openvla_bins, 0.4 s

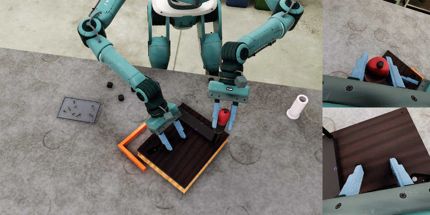R 49 113 1121, 44 80 41, -71 59 -38, 56. L 178 50 954, -14 98 14, -99 -15 6, 33. Base. Camera 1830, 0 -54 -84

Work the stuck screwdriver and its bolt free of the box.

128 128 128 128 128 128 130 128 128 128 128 128 128 24 128 128 128
